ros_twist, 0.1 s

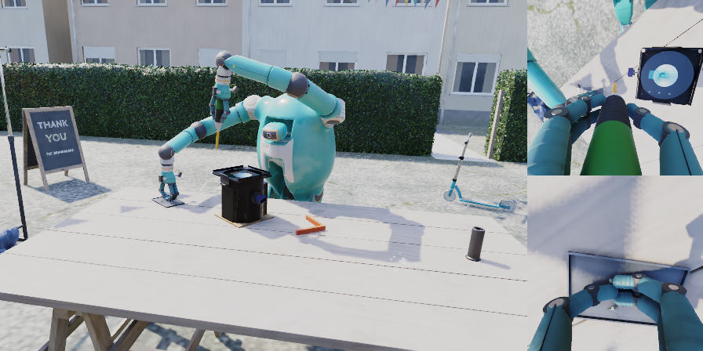R 514 -341 3, 0 0 -100, -7 100 0, 0, tips 0 -5 128, 12 6 130, -12 5 129. L 435 -71 416, -9 -21 -97, 16 96 -23, 26, tips 0 22 145, 12 -20 146, -12 -22 145. Base. Camera 1514 1061 587, -75 -61 -26, -64 77 3

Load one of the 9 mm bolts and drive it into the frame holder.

right_twist: {linear: {x: -0.019, y: 0.039, z: 0.104}, angular: {x: 0.49, y: -0.09, z: -0.92}}
right_gripper: {position: 0.000}
right_thumb: {thumb_x: 0.000, thumb_y: 0.000, thumb_z: 0.000}
right_index: {index_x: 0.000, index_y: 0.000, index_z: 0.000}
right_middle: {middle_x: 0.000, middle_y: 0.000, middle_z: 0.000}
left_twist: {linear: {x: 0.000, y: 0.000, z: 0.000}, angular: {x: 0.00, y: 0.00, z: 0.00}}
left_gripper: {position: 0.011}
left_thumb: {thumb_x: 0.000, thumb_y: 0.000, thumb_z: 0.000}
left_index: {index_x: 0.000, index_y: 0.000, index_z: 0.000}
left_middle: {middle_x: 0.000, middle_y: 0.000, middle_z: 0.000}
cmd_vel: {linear: {x: 0.000, y: 0.000}, angular: {z: 0.00}}
